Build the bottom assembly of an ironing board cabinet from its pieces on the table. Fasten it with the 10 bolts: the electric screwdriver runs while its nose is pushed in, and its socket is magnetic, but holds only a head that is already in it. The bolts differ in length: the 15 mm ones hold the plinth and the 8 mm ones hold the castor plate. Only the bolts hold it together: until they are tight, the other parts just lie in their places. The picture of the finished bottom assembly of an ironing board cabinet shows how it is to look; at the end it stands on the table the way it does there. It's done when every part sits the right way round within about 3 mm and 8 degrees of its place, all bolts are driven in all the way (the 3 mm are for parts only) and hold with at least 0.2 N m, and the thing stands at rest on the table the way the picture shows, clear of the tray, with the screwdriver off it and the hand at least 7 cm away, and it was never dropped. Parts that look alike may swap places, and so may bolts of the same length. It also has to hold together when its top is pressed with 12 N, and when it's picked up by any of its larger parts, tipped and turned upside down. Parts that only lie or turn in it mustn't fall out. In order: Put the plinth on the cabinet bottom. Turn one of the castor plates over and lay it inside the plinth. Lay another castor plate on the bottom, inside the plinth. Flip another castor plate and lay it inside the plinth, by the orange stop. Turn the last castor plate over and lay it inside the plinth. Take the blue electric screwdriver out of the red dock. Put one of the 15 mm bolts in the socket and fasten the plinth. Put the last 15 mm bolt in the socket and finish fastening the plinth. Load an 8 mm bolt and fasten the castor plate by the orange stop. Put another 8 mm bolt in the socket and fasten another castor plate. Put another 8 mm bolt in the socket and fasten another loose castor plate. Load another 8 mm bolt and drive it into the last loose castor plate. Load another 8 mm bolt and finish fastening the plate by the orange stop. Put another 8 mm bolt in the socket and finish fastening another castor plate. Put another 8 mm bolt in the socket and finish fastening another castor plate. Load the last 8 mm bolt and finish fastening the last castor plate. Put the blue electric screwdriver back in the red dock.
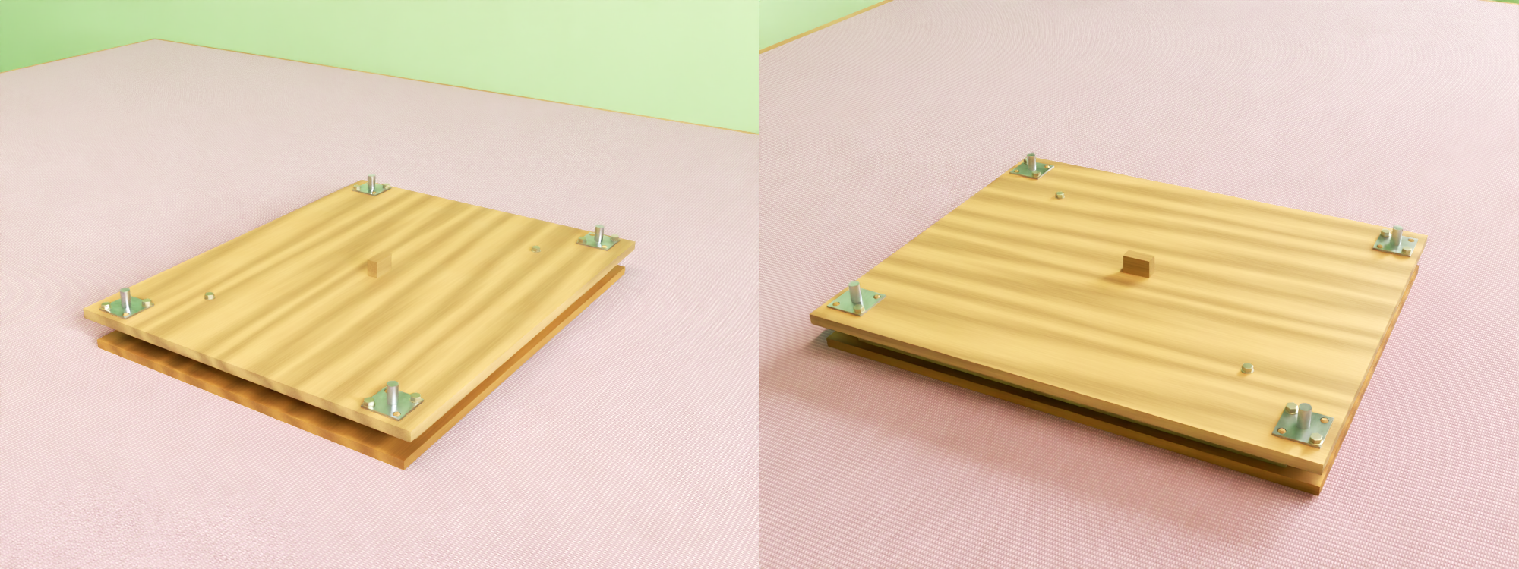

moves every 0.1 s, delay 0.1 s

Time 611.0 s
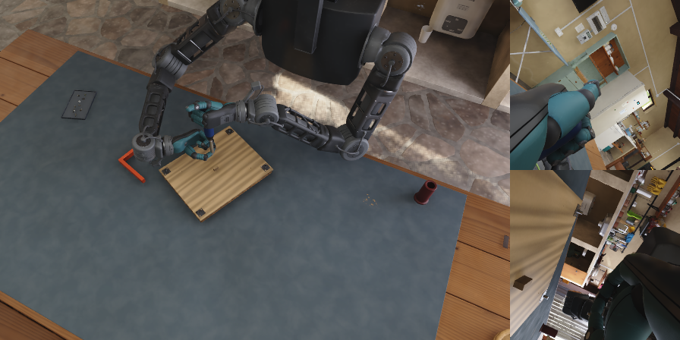C557 R464762435588521458543497590000t518539606i520551608m507544567r490541560e422741519 L450709444414496551551505586000t554400578i522461575m505461576r489464574e577766451

L500501500
hold
hold
L501500499
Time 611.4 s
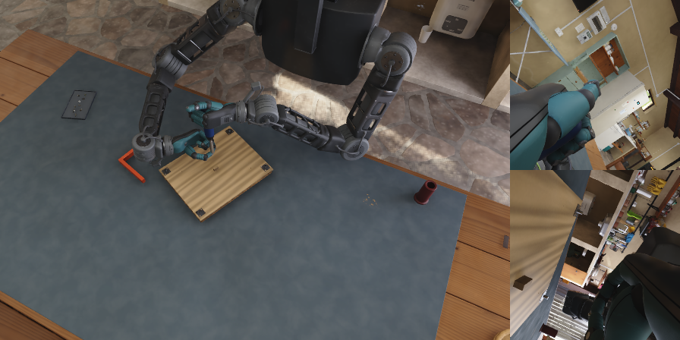C557 R464762435588521458543497590000t518539606i520551608m507544567r490541560e422741519 L450710444414496551551505586000t554400578i522461575m505461576r489464574e578766451

hold
R500500500 L501501500
L500500501
L499500501
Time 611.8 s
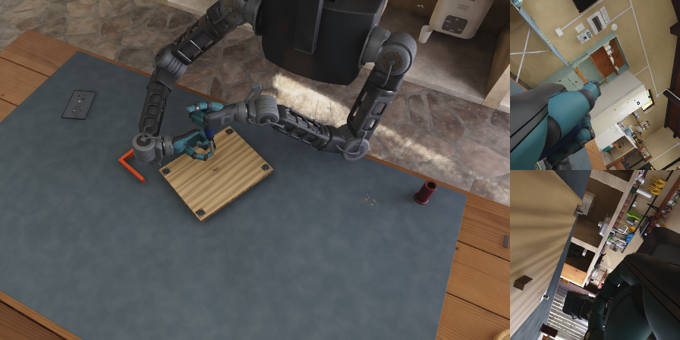C557 R464762435588521458543497590000t518539606i520551608m507544567r490541560e422741519 L450710444414496551551505586000t554400578i522461575m505461576r489464574e578766451

hold
hold
L499500500
hold
hold
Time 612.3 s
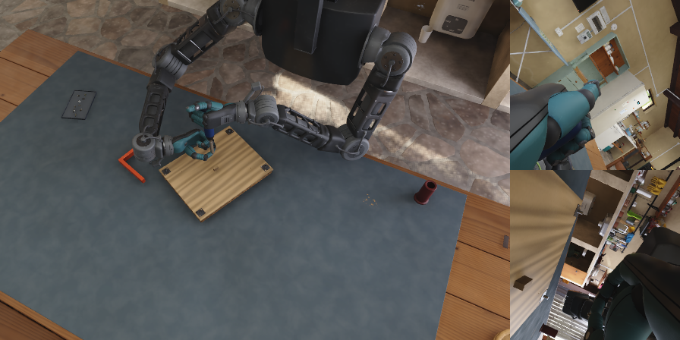C557 R464762436588521458543497590000t518539606i520551608m507544567r490541560e422741519 L450710444414496551551505586000t554400578i522461575m505461576r489464574e578766451

hold
L500500499
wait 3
L501499500
hold
L500500500
hold
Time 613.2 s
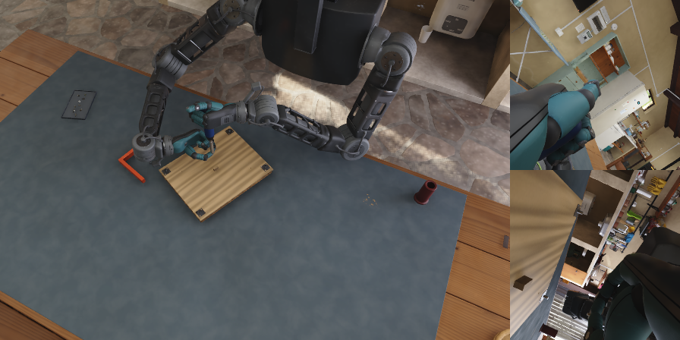C557 R464762436588521458543497590000t518539606i520551608m507544567r490541560e422741519 L450710444414496551551505586000t554400578i522461575m505461576r489464574e578766451

hold
hold
L500500500
hold
hold
Le485505554
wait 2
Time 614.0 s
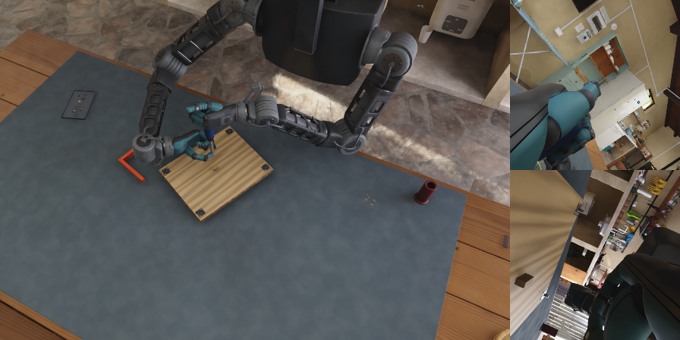C557 R465762435588521458543497590000t518539607i520551608m507544567r490541560e422741519 L450710444414496551551504586000t554400578i522461575m505461576r489464574e576767458

hold
hold
L500498499e500500496
L499497501e501500493
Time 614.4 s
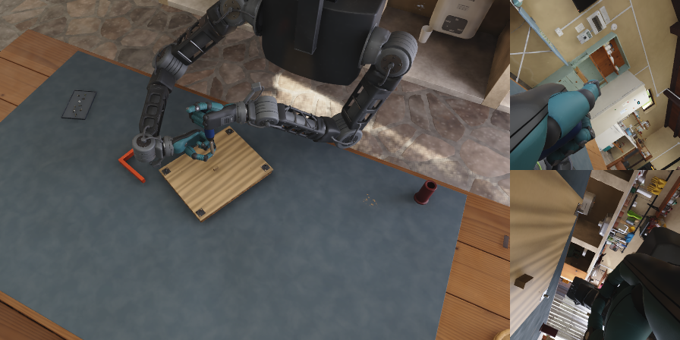C557 R464762435588521458543497590000t518539607i520551608m507544567r490541560e422741519 L450710444414496551551505586000t554400578i522461575m505461576r489464574e574767464

L500495501e500500491
L500493499e500499490
Rt500502499 L500492500e499499489
L500491500e499498490
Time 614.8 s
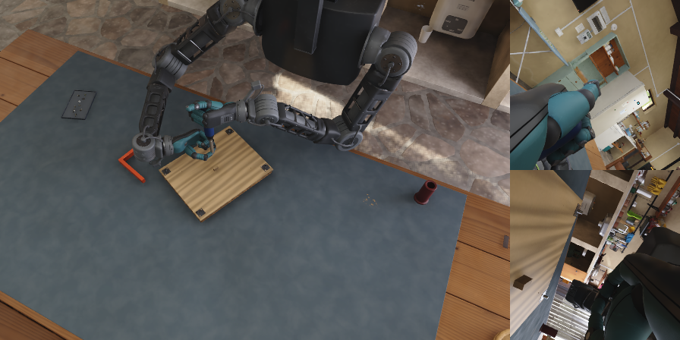C557 R464762435588521458543497590000t517539606i520552608m507544567r490541560e422741519 L450708444414496551551505586000t554400578i522461575m505461576r489464574e574767461

L500492501e499499490
L501492501e500499490
R500501500t500502499 L505497504e505501493
L509500507e510502497
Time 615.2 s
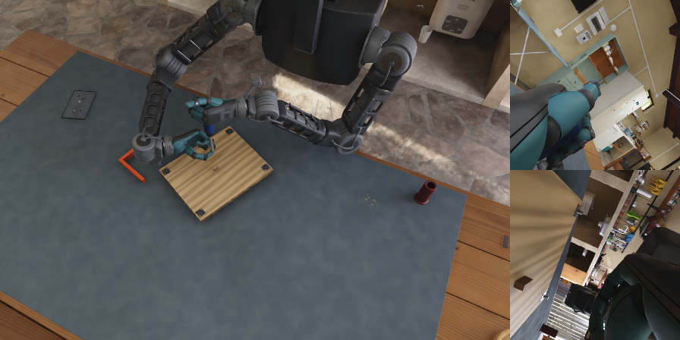C557 R464762436588521458543497590000t517540606i520550607m507544567r490541560e422741519 L451705445414495551551505586000t554400578i522461575m505461576r489464574e574766457

L510502509e512503498
R500500500 L508501508e510502497
L504501504
hold
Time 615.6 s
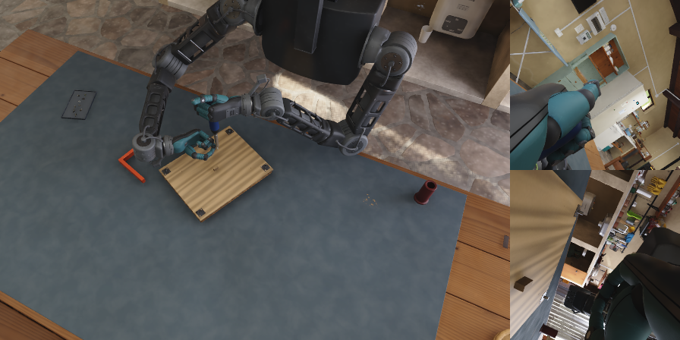C557 R464762436588521458543497590000t517540606i520550607m507544567r490541560e422741519 L454706448414496551551505586000t554400578i522461575m505461576r489464574e578767456

hold
L500500500
hold
hold
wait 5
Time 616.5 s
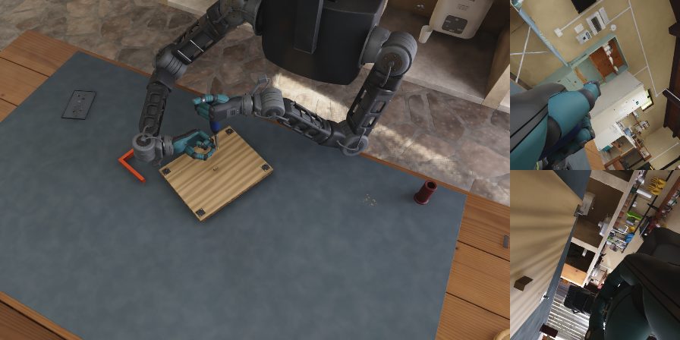C557 R464762436588521458543497590000t517540606i520550607m507544567r490541560e422741519 L454706448414496551551505586000t554400578i522461575m505461576r489464574e578767456

hold
hold
hold
hold
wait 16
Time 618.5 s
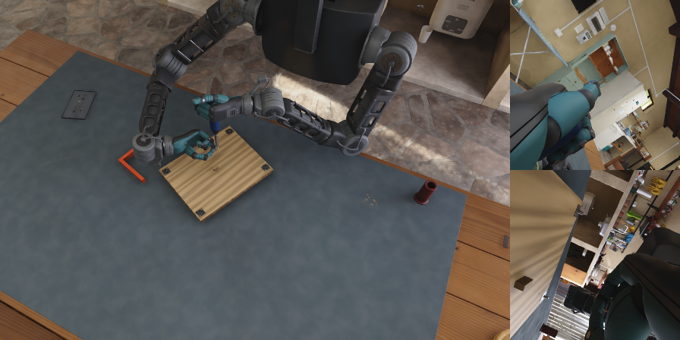C557 R464762436588521458543497590000t517540606i520550607m507544567r490541560e422741519 L454706448414496551551505586000t554400578i522461575m505461576r489464574e578767456

hold
hold
hold
hold
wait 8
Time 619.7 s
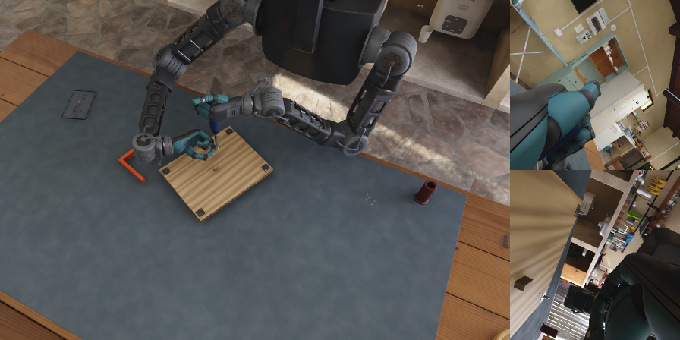C557 R464762436588521458543497590000t517540606i520550607m507544567r490541560e422741519 L454706448414496551551505586000t554400578i522461575m505461576r489464574e578767456

hold
hold
hold
hold
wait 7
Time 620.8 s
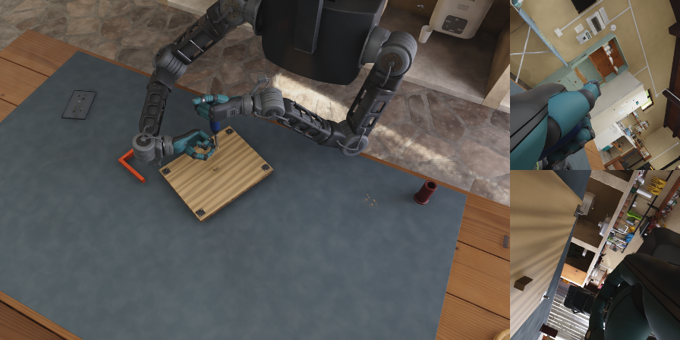C557 R464762436588521458543497590000t517540606i520550607m507544567r490541560e422741519 L454706448414496551551505586000t554400578i522461575m505461576r489464574e578767456

hold
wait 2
R498500501500500502500
R492501506497500507500
R483501513494500514500
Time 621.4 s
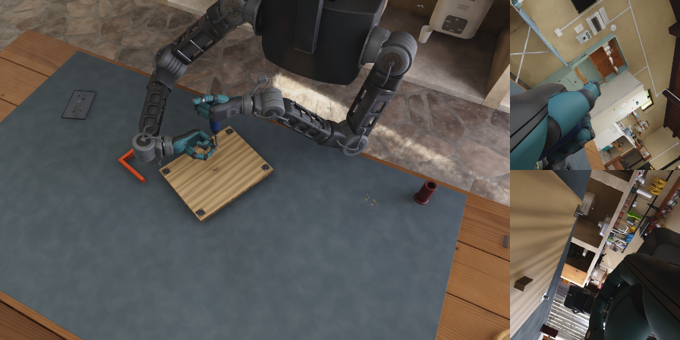C557 R464762436588522458543497590000t517540606i520550607m507544567r490541560e422740519 L454706448414496551551505586000t554400578i522461575m505461576r489464574e578767456

R474502522491499522500t501501500i500501500m500500502r500500502
R468503527489497527500t500499500i499504501m499500505r500499504 L497500501498500500500
R464503529488494529500t500497501i499506501m499500506r500499505 L491502500495503502500
R463502530488492528500i499506501m500500505r500499504 L483506499492508505500
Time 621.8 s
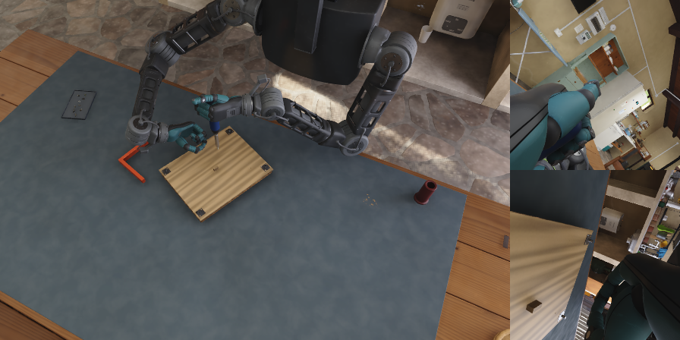C557 R454764444580541456539520590000t518540606i520552607m506544569r490541562e415731529 L454706448414496551551505586000t554400578i522461575m505461576r489464574e578767456

R462503530488489527500m500500502 L472512498492512508500
R462503530489486526500t500498500m500500501 L465517498494513509500
R464502530491484524500 L463520498499514506500
R466501529493483522500t500498500i499502500 L465522497502515503500
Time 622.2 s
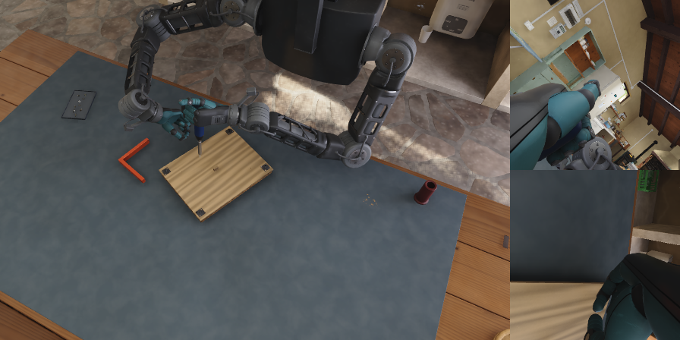C557 R438766456566562458513546588000t517537607i519558608m506544574r490540566e410715543 L444711449423493564562519576000t554400578i522461575m505461576r489464574e576761438

R468501528495482519500 L468522495503514497500
R469500527496482518500 L471521493503513492500
R468499528497481518500t500498500 L475520494503512489500i500499495e472430457
R466499531499479519500 L482521494502508490500m500498494e477447476
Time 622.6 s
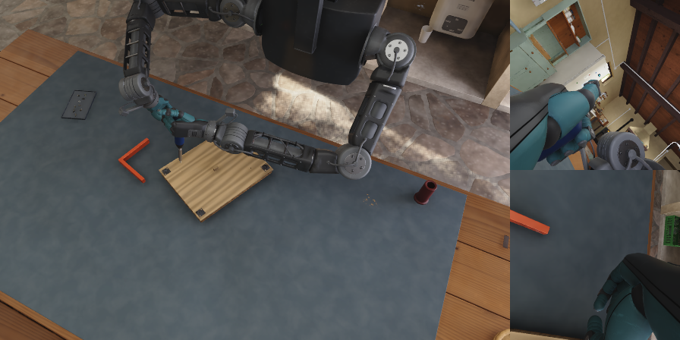C557 R425767468556576467477553582001t517535607i518560608m506544574r490540566e408697551 L431720448438491578576515563000t554400578i522461575m505461576r489464574e567737412

R465499534500477519500t500499500 L489522498500505492500
R465498535501476519500 L496517500
R465497536501476519500 L499512500i500499495
R466495536501476518500 L500505501499500499500
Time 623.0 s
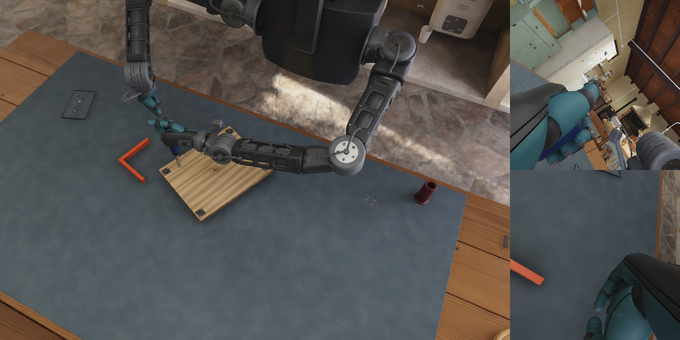C557 R410767483541589482439542567003t517534606i518560608m506544574r490540566e411674556 L426729447444495583582506556000t554400578i522461574m505461576r489464574e560722405

R467494538501476518500 Lr500499496
R467492538501476519500
R469492537501476518500
R473492534501478516500 Li500499495
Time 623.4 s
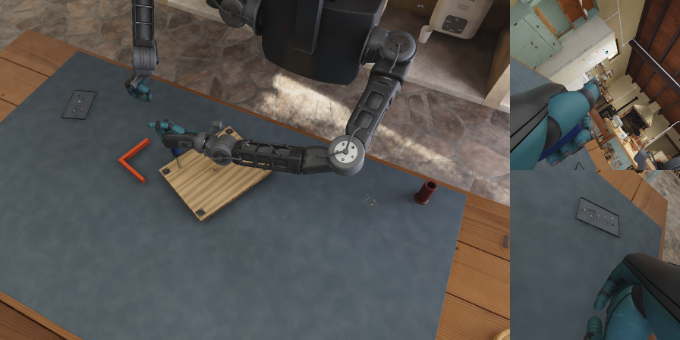C557 R395765499520598494411521541003t517534606i518560608m506544574r490540566e420653559 L426730447444495583582505556000t554400578i522462574m505462575r489464573e560722406

R479493529501480513500 Lm501498494
R486495520501485509500
R492497511501491506500 Lr500499496
R496498504
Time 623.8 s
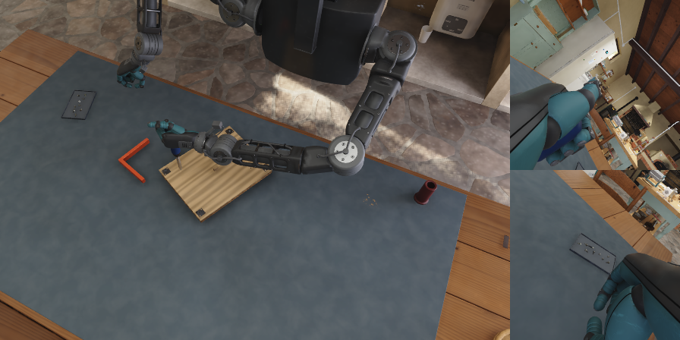C557 R385763511503600499401503514003t517534606i518560608m506544574r490540566e429642561 L426730447444496583582505556000t554400578i522462574m505462575r489464573e560722406

Lm500498494
hold
R500500500 Li500499495
Lr500499496
hold
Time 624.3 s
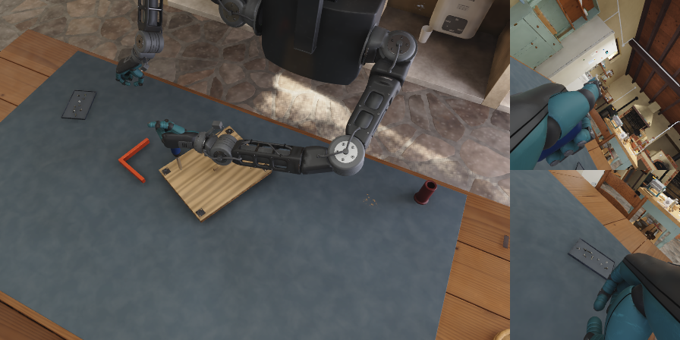C557 R384762512500600500401500511003t517534606i518560608m506544574r490540566e430642561 L426730447444496583582505556000t554400578i522462574m505462575r489464573e560722406

hold
Lm500498494
hold
hold
Li500499495
Lr500499496
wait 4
Lm500498494
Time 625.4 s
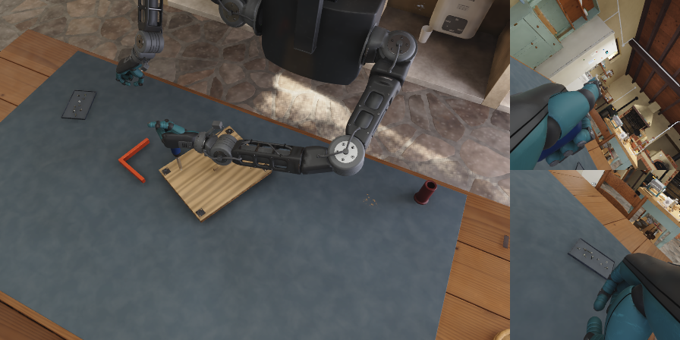C557 R384762512500600500401500511003t517534606i518560608m506544574r490540566e430642561 L426730447444496583582505556000t554400578i522462573m505462575r489465573e560722406

hold
hold
hold
hold
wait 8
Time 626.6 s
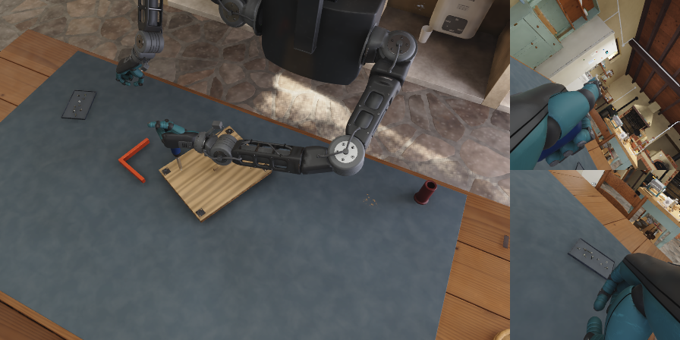C557 R384762512500600500401500511003t517534606i518560608m506544574r490540566e430642561 L426730447444496583582505556000t554400578i522462573m505462575r489465573e560722406

hold
hold
hold
hold
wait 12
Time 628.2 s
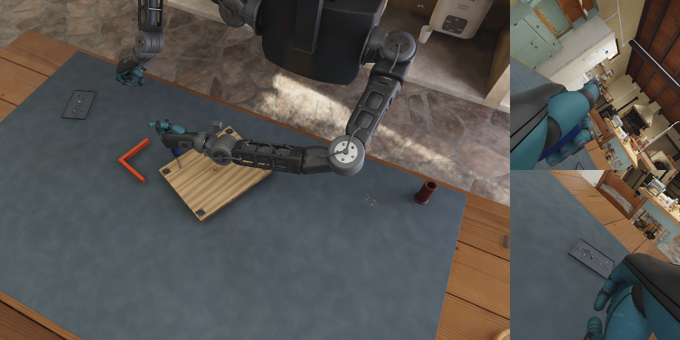C557 R384762512500600500401500511003t517534606i518560608m506544574r490540566e430642561 L426730447444496583582505556000t554400578i522462573m505462575r489465573e560722406

hold
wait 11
L500500500
L500503500
L499505500
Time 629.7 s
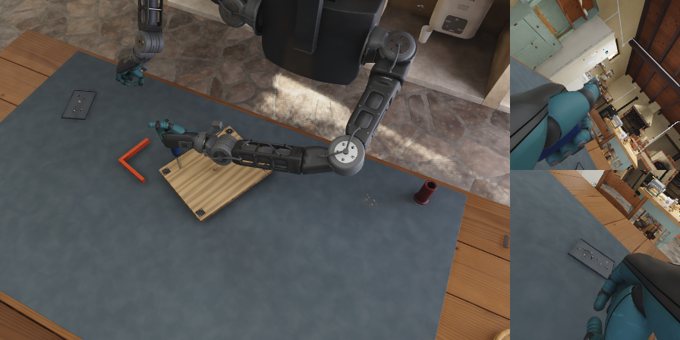C557 R384762512500600500401500511003t517534606i518560608m506544574r490540566e430642561 L426730447444496583582505556000t554400578i522462573m505462575r489465573e560722406

L499504500
hold
hold
hold
